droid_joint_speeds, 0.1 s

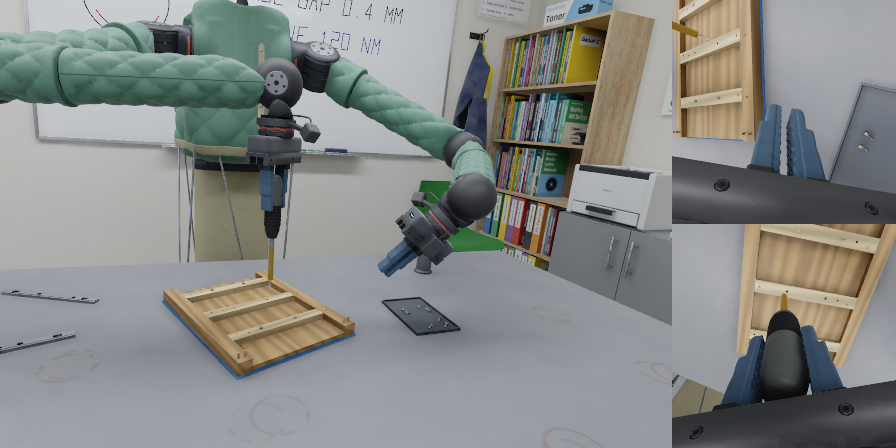R joints 74 30 -84 107 -104 92 31, 705 -7 216, 0 0 -100, 71 -71 0, 31. L joints 53 46 -66 88 108 -78 28, 767 210 100, -29 -61 -74, -6 78 -63, 7. Torso joints 755. Camera 1452 -153 362, -91 33 -23, 33 94 7

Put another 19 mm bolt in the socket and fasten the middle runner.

[-0.04, 0.02, -0.02, 0.00, -0.05, -0.04, -0.01, 1.00, 0.06, -0.02, -0.03, -0.06, -0.21, -0.28, -1.60, 0.92, 0.006]
